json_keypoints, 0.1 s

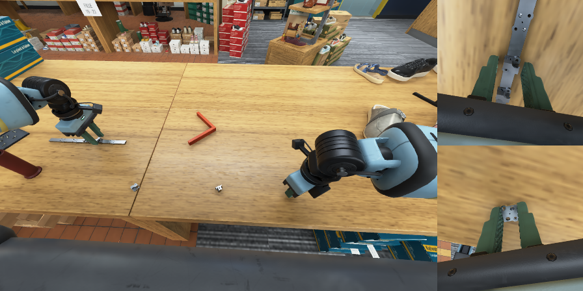R 385 -216 786, 0 1 -100, 47 -88 -1, 19. L 563 499 786, 1 0 -100, -100 0 -1, 30. Base. Camera 210 4 1234, 60 3 -80, 5 -100 0
{"right": {"points": [384.7, -217.2, 905.5, 376.1, -198.2, 785.7, 394.5, -233.0, 785.4]}, "left": {"points": [562.0, 499.0, 906.1, 537.9, 498.6, 785.9, 588.1, 498.8, 786.3]}, "base": [0.0, 0.0, 0.000]}

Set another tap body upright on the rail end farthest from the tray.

{"right": {"points": [385.6, -226.9, 930.9, 380.8, -205.2, 812.5, 391.4, -222.2, 810.7]}, "left": {"points": [561.0, 500.1, 915.1, 537.0, 498.7, 794.9, 587.0, 498.8, 795.3]}, "base": [0.0, 0.2, 0.000]}
